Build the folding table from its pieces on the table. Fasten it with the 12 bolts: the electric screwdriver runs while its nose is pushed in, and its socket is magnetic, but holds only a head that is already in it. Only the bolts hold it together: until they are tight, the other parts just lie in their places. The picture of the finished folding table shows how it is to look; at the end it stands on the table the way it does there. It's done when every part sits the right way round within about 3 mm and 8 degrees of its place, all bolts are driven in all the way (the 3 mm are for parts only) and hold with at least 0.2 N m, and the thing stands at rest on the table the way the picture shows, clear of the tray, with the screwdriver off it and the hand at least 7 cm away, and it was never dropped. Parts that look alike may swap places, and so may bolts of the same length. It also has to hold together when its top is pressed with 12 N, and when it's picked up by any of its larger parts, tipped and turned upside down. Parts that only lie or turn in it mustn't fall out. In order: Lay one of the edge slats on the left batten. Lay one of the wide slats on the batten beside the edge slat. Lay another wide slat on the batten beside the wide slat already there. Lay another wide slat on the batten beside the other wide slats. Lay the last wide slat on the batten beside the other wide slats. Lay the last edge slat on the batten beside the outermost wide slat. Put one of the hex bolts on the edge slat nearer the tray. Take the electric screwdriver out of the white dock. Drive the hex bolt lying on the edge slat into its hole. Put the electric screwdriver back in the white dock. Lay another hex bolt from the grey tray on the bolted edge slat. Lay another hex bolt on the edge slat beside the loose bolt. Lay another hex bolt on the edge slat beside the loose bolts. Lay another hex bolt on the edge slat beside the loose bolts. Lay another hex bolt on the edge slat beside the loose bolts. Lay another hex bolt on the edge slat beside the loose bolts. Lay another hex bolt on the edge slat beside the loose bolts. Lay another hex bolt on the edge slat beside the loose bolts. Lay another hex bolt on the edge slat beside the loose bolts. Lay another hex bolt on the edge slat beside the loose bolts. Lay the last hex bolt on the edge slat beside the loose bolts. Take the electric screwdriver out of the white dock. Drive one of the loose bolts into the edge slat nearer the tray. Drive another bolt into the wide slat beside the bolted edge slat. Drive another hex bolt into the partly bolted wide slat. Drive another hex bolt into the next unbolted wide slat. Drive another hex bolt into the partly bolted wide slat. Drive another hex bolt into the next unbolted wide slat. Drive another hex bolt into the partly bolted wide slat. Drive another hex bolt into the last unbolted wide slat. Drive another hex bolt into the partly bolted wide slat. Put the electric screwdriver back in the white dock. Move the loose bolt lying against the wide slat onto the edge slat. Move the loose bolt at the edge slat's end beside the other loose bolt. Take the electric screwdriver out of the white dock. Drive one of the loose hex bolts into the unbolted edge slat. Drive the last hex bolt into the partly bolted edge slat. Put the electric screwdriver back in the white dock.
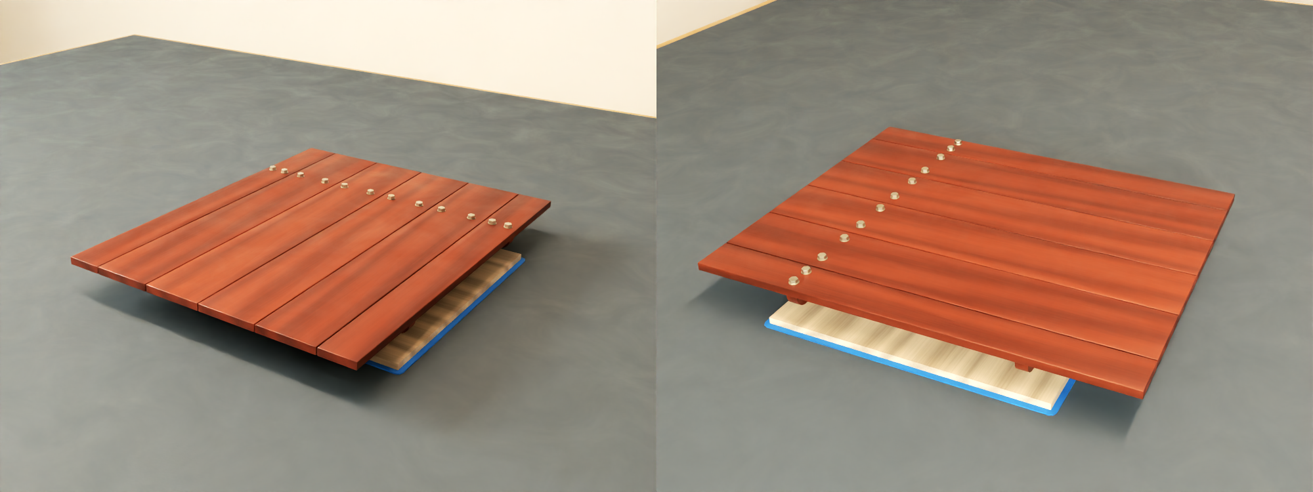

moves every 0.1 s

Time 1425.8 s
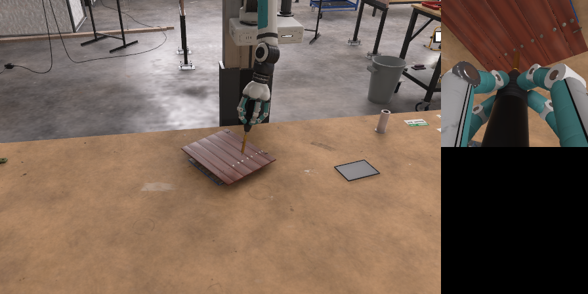C534 R526667536478594475561493421025t500477645i519492644m513513644r491518644l477497645e540526612

R491497494494538487500
R490497493495538487500l533505477
R490496494495538487500
R491496493496538488500
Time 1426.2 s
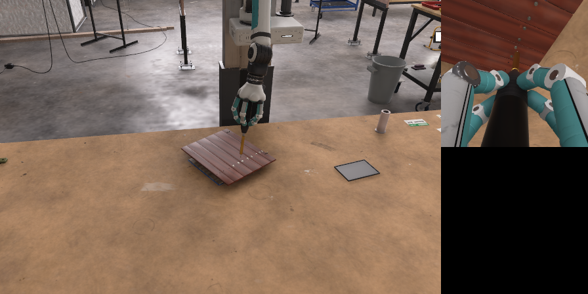C534 R522667532484596479507480402025t500477645i519492644m513513644r491518644l477496645e536528611

R491497494496539489500
R491497493497539489500
R490496494497539489500
R490496494498539490500
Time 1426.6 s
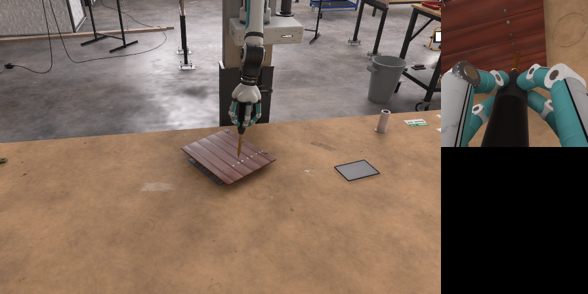C534 R518666529489598484449480417025t500477645i519492644m513513644r491518644l477496645e533530609

R491496494498539491500r514473478
R491496493499539491500
R491496493499540491500t500522488
R491496494500540491500m483480483
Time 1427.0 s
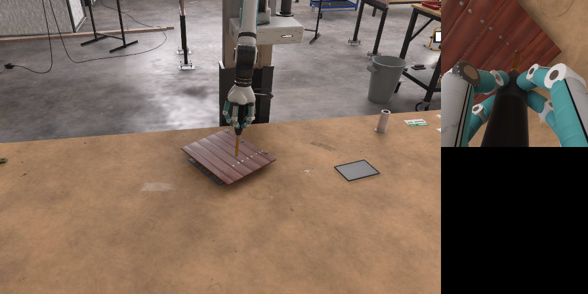C534 R515665526494599488409489460025t500477645i519492644m513513644r490518644l477496645e530533607

R491496494500540492500
R492496493501540493500
R492497493501540493500t500522487
R491497493502540493500
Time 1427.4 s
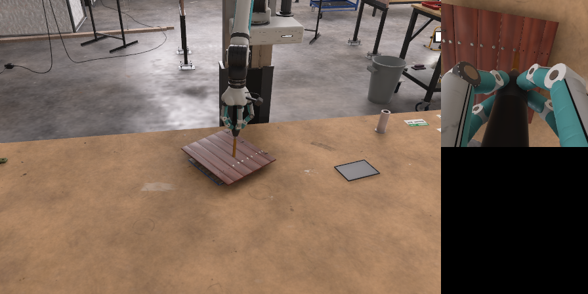C534 R512664523499600492402500518025t500477646i519492644m513513644r490518644l477496645e526536605

R490497493503540494500
R491497493503540495500
R491497493503541495500
R491497494504541495500
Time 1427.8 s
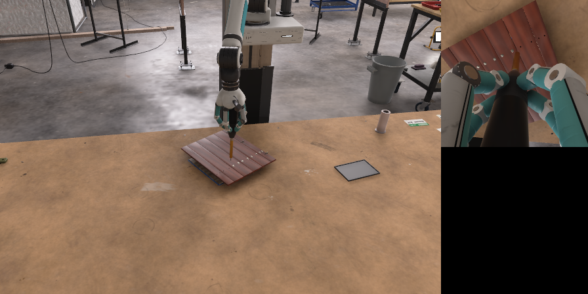C534 R508664519504600497430505571025t500477646i519492644m513513644r490518644l477496645e523541603

R491500494504538496500
R493505495504534497500
R496511497503522498500
R499515499501509499500
